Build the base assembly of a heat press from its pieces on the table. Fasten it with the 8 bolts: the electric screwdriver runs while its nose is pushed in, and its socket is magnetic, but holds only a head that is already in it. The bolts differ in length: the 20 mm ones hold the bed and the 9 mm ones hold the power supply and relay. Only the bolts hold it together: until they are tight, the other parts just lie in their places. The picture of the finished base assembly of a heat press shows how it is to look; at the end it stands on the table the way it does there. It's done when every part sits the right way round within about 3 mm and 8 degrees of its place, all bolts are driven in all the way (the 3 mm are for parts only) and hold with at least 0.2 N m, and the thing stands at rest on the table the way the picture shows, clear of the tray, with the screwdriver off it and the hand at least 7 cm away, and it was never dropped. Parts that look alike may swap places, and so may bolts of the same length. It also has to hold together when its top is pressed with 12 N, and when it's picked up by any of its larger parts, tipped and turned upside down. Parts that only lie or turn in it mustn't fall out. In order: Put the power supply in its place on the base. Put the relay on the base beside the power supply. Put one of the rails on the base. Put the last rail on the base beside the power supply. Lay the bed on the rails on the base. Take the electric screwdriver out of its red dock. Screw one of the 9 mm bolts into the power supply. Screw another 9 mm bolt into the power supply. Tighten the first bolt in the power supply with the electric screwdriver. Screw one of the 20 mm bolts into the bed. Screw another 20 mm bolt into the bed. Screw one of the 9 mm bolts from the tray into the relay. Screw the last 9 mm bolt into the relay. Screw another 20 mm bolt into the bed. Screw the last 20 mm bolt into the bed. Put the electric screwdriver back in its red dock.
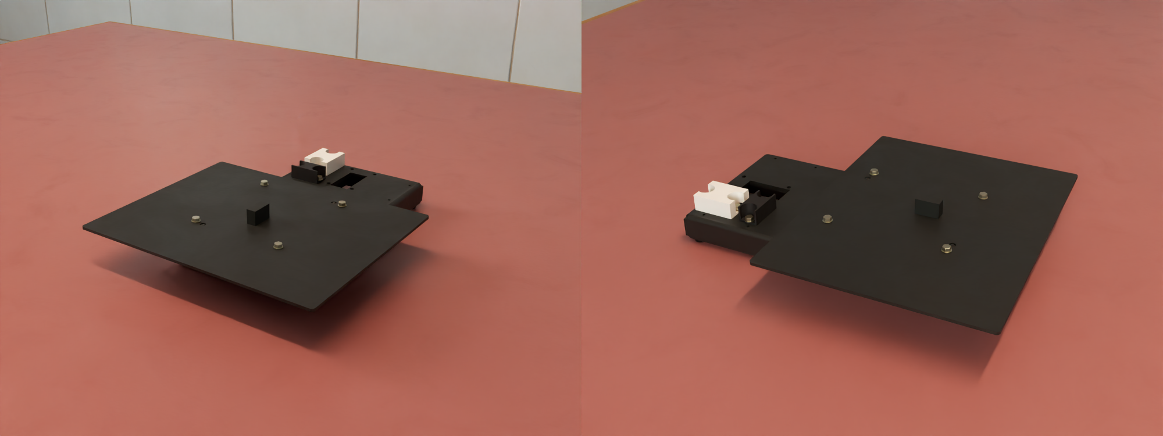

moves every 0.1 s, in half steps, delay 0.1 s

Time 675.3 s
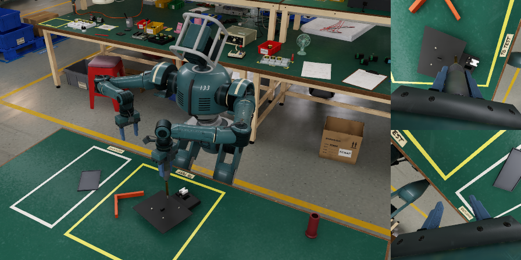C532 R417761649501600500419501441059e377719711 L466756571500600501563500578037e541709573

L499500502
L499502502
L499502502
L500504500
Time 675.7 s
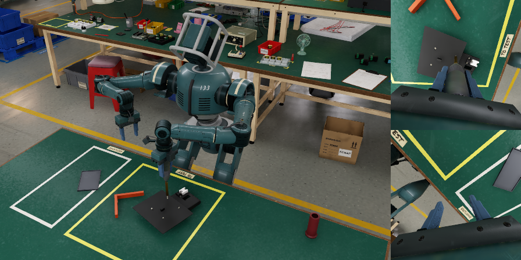C532 R417761649501600500419501441059e377719711 L466756571500600501563500578037e541709573

L500502500
L500502500
L500502500
L500504500
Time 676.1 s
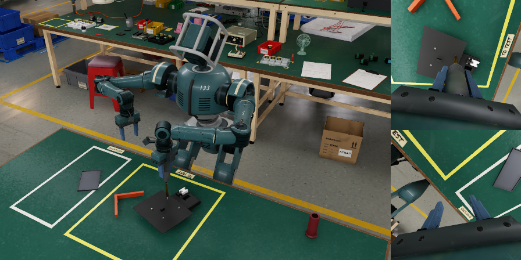C532 R417761649501600500419501441059e377719711 L466757571500600501563500578037e541710573

L500504500
L500504500
L500502500
L500502500
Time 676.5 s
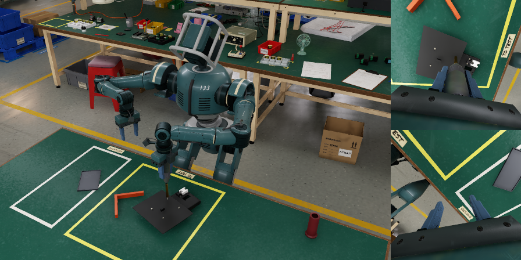C532 R417761649501600500419501441059e377719711 L466759571500600501563499578037e541710573

L500504500
L500504500
L499504502
L499502502
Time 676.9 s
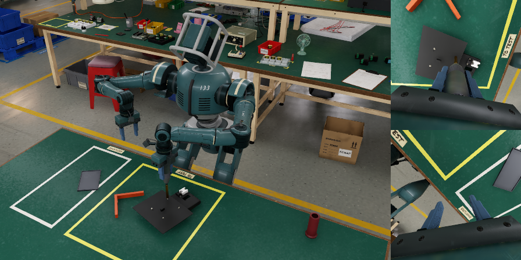C532 R417761649501600500419501441059e377719711 L466760571500600501563499578037e541711573

L500502500
L500498500
hold
hold
hold
